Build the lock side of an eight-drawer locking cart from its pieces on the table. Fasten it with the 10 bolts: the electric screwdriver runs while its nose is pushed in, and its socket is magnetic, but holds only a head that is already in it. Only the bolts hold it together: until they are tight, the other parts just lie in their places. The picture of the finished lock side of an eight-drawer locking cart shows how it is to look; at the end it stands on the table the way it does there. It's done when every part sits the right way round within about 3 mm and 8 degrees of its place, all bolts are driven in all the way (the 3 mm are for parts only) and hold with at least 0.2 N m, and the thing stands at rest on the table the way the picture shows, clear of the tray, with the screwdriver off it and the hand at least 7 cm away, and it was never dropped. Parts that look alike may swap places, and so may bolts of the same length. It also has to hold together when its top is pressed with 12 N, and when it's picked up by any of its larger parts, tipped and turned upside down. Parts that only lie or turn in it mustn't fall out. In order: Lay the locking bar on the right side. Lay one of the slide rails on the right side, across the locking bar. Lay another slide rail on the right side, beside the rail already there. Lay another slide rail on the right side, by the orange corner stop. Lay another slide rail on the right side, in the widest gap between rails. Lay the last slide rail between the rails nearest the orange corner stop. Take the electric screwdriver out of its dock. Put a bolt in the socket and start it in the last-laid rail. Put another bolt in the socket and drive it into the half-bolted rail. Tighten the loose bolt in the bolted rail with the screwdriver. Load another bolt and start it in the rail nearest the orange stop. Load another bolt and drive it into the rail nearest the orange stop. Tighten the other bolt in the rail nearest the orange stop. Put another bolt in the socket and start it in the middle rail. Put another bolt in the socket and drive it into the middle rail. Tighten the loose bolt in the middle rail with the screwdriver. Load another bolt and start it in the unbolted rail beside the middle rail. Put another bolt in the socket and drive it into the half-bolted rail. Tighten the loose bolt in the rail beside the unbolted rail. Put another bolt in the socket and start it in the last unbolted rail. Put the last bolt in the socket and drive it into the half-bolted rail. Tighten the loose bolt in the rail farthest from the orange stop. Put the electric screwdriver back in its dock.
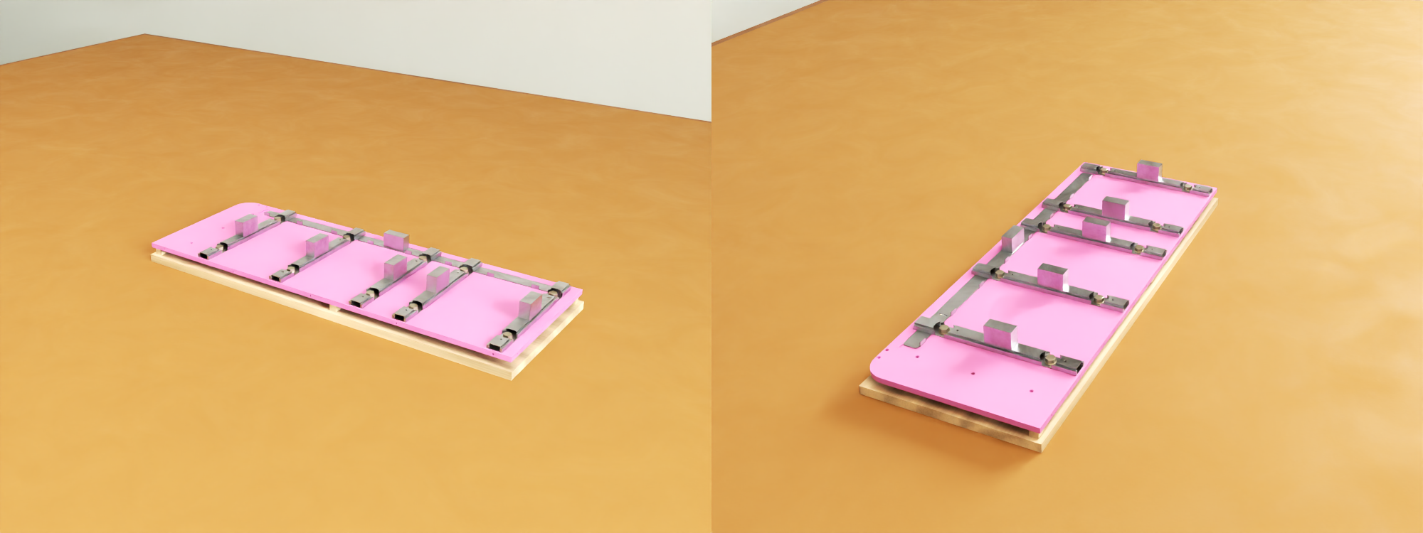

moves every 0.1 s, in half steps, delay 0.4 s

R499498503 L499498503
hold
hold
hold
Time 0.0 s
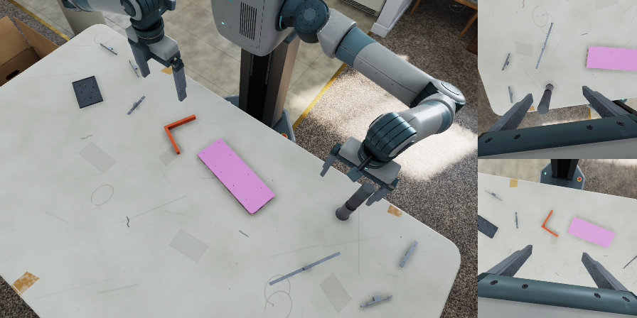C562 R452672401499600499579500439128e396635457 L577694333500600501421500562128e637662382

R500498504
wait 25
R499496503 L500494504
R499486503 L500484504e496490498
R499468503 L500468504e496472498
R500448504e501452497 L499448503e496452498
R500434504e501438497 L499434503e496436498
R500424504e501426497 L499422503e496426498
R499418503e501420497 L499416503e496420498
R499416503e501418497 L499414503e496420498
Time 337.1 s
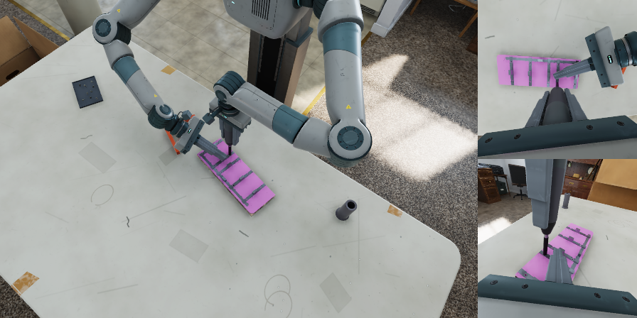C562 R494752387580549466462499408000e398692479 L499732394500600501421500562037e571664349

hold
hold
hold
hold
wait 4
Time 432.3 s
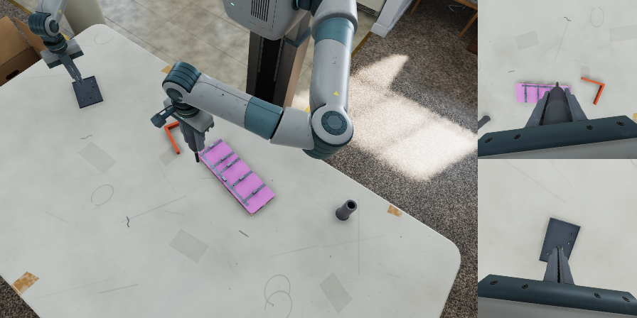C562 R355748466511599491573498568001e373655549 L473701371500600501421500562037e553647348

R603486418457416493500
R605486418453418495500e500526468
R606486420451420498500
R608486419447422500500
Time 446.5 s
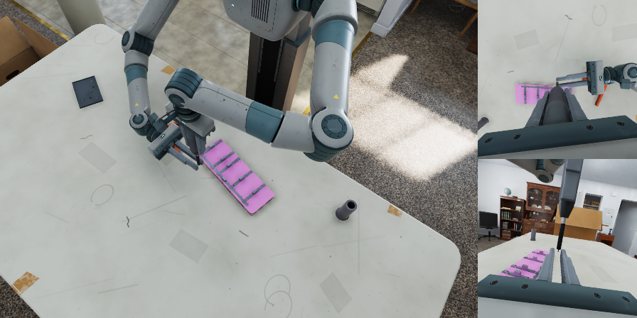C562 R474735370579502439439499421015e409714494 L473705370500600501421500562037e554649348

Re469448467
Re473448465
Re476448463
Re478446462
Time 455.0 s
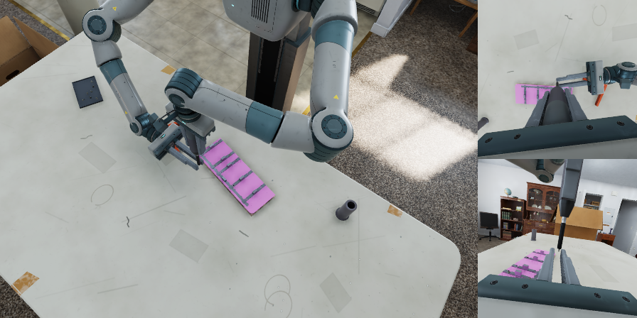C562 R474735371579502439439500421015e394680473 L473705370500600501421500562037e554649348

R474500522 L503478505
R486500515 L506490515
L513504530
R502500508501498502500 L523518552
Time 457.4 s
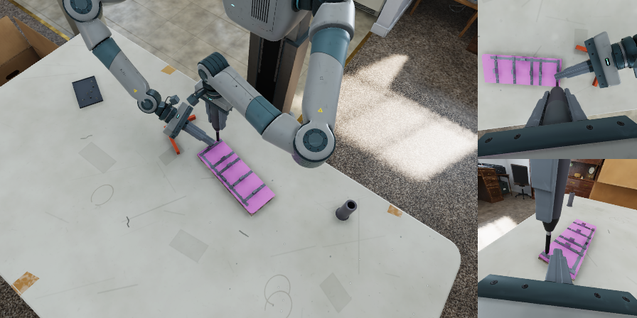C562 R483751402580550466461499408000e388657469 L488727407500600501421500562037e551668352

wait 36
R501500502
R501502502 L501498502
R502504503 L501500502
R502506503 L501502502
R501508502 L501502502
R501508502 L501502502
R501508502 L501502502
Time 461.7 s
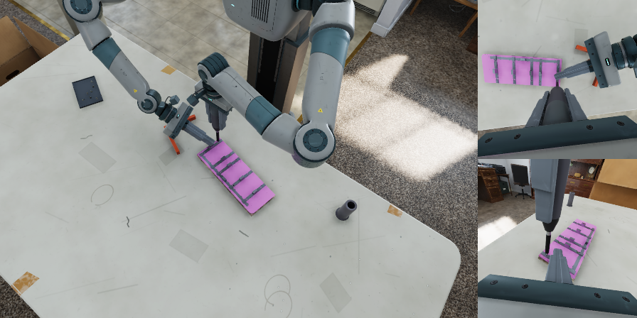C562 R483751402580550466461499408000e388658469 L488727407500600501421500562037e551668352

R501510502 L501502502
R501512502 L501502502
R501510502 L501502502
R499508503 L503502501
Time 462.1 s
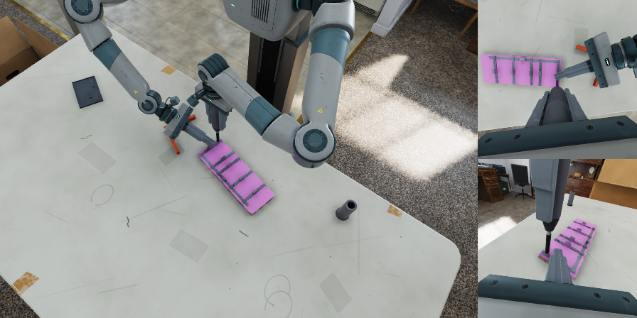C562 R483752402580550466462499408000e389659469 L488728407500600501421500562037e552668352

L502502499
R499506503 L502502499
L501502502
L501502502
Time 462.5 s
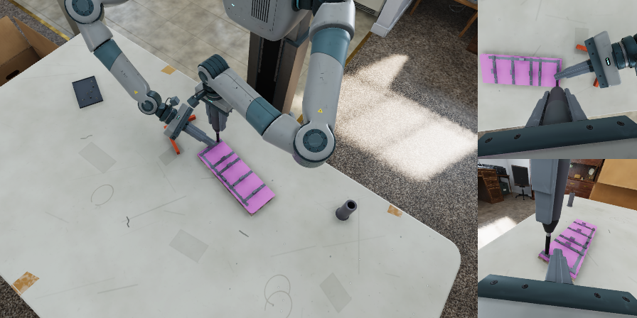C562 R483752402580549466462499408000e389659469 L488729407500600501421500562037e552669352

hold
L501500502
hold
hold
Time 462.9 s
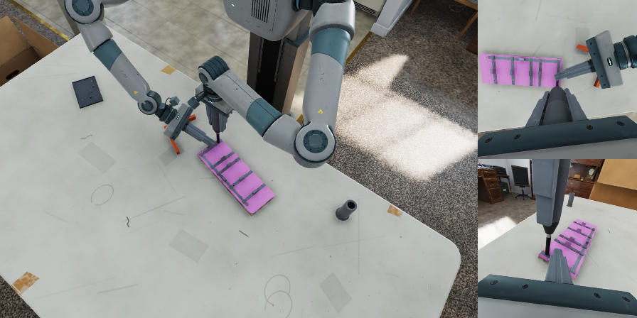C562 R483752402580549466462499408000e389659469 L488730407500600501421500562037e552670352

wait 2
Re488554544 Le505516504
hold
R498506501501500502500
R496506500
hold
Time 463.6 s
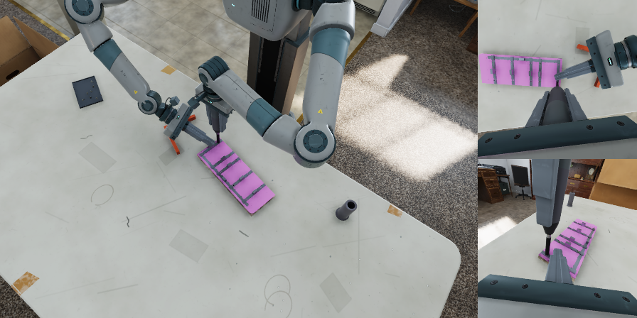C562 R484752402581549467462499407000e388660469 L488730407500600501421500562037e552670352

hold
hold
hold
hold
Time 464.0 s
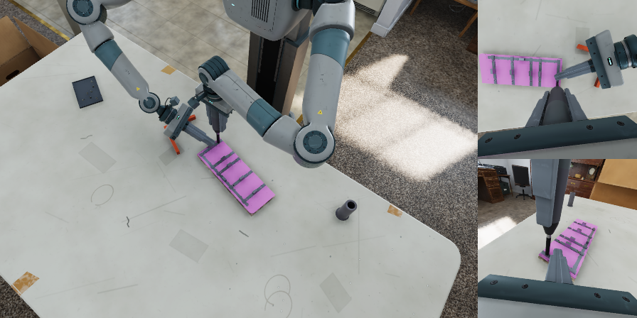C562 R483752402580549467462499407000e387665475 L488730407500600501421500562037e552671353

hold
hold
hold
hold
hold
hold
L501502502
hold
L501504502
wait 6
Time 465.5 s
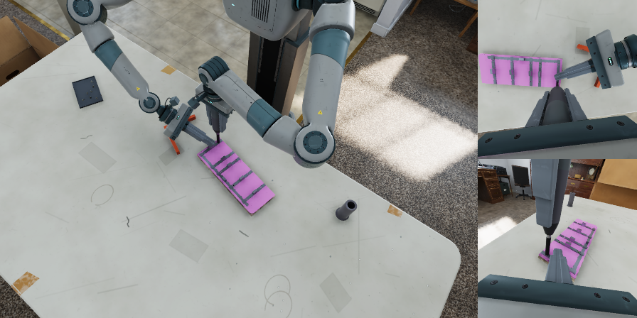C562 R483752402580549466462499408000e387666475 L488731407500600501421500562037e552672353

hold
hold
hold
hold
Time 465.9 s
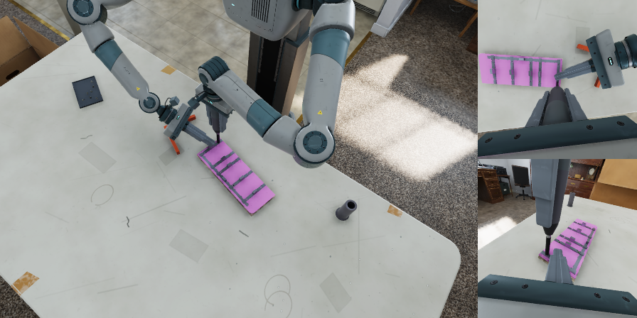C562 R483752402580549466462499408000e387666475 L488731407501600501421500562037e552672353

hold
hold
hold
hold
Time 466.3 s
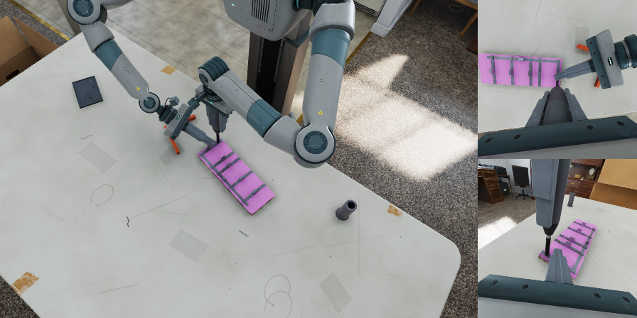C562 R483752402580549466462499408000e387666475 L488731407500600501421499562037e553672353

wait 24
R501508502 L501500502
R501510502 L501498502
L501494502
L501488502
L501486502
L503484501
hold
hold
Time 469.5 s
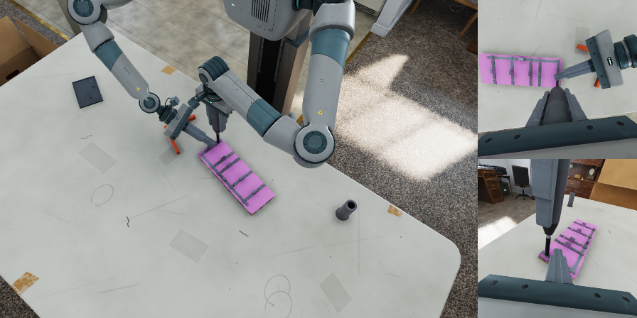C562 R483752402581549466462499408000e387666475 L488731407500600501421500562037e552672353

L500494500
hold
hold
hold
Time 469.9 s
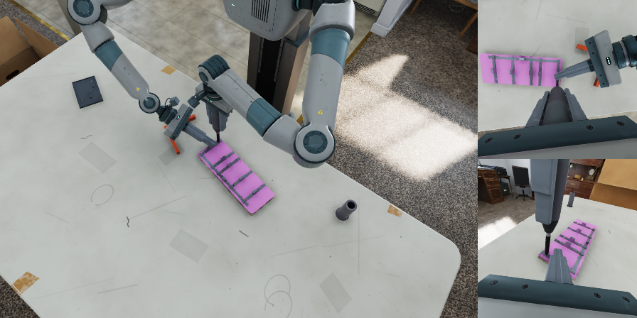C562 R483752402581549466462499408000e387666475 L488729407500600501421500562037e552671353

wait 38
L501488502
R501508502 L501476502
R501496502 L500458500
R501478502 L500442500
R491466508503500505500 L500442500
R477460513505500509514 L501456502
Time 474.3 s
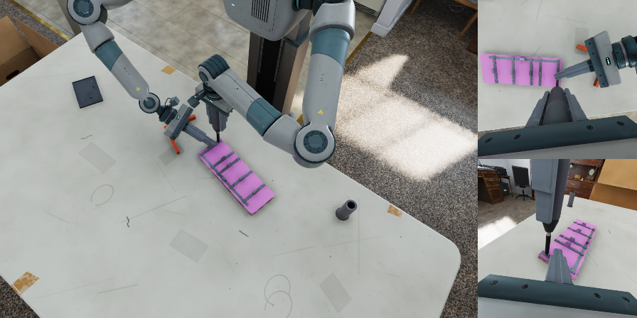C562 R483752402581549466462499408000e387666475 L488728407500600501421500562037e552670353

R451472528511500515507 L501474502
R424488541514500520500
R399500553518502527500
R384506562520502530500
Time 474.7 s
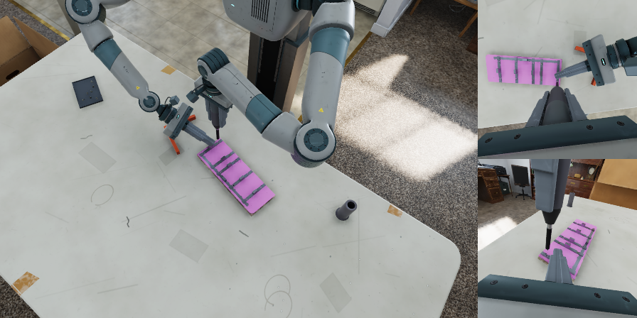C562 R482749402579551467462499408003e386660475 L488720407500600501421499562037e550665351

R379506563522502534500e499378494
R384506562522502531500
R386506559521502532500e500412504
R388506558520502530500e492438526
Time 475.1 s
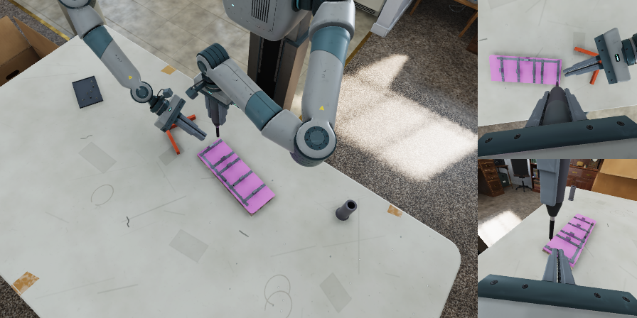C562 R471748408573561470461502408004e382645476 L488719407500600501421500562037e550664351

R385506557521502532500e485458541
R378506557522502534500e481468548
R372504558523502535500e481474550
R369504562521504536500e480478553
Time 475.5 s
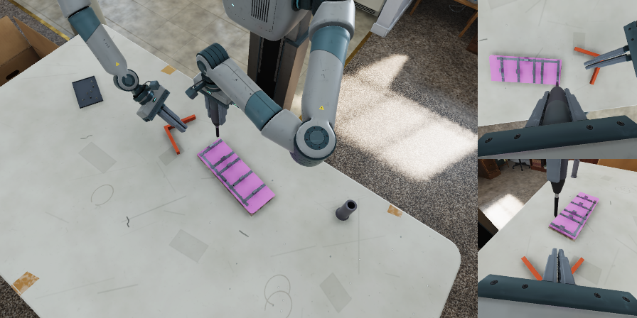C562 R452749418561576477459505409004e381629478 L488719407500600501421500562037e550664351

R367506565521504536500e482482552
R366506568522504538500e482486552
R364506569522504538500e484492548
R364504569520506539500e486496547
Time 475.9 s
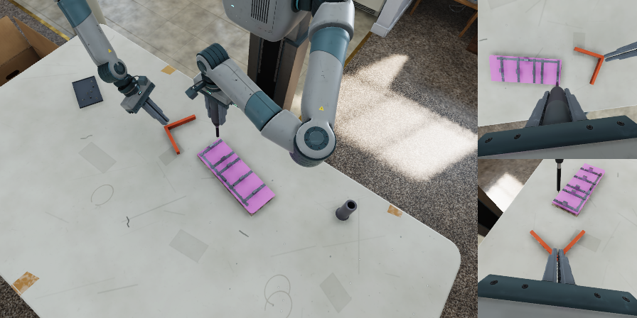C562 R433750426547587485457508410004e378624486 L488719407500600501421500562037e550665351

R364502569520506539500e485502550
R365500571520506539500e484514556
R367498570519504537500e480528562
R364500569519504537500e481542567
